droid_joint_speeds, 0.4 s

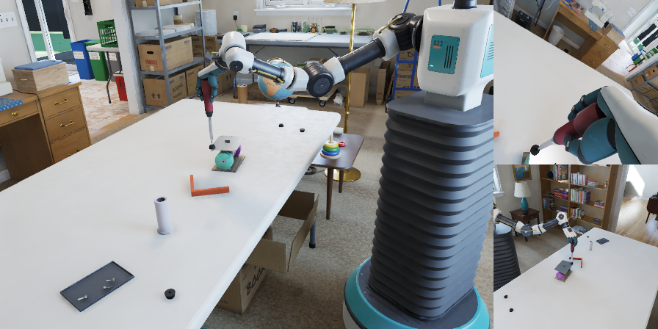R joints 58 26 57 -19 -90 53, 581 -569 289, 4 -7 -100, 25 -96 7, 22, tips 16 31 124, 24 67 125, 6 69 125, -10 43 56, -22 42 51. Torso joints 357. Base. Camera 1284 648 682, -52 -74 -43, -81 59 -4

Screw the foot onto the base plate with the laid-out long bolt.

[-0.01, -0.01, 0.00, 0.00, 0.01, 0.02, 0.92, 0.000, 0.000, 0.000, 0.000, 0.000, 0.000, 0.000, 0.000, 0.000, 0.000, 0.000, 0.000, 0.000, 0.000, 0.000, 0.000, 0.000, 0.000, 0.000]
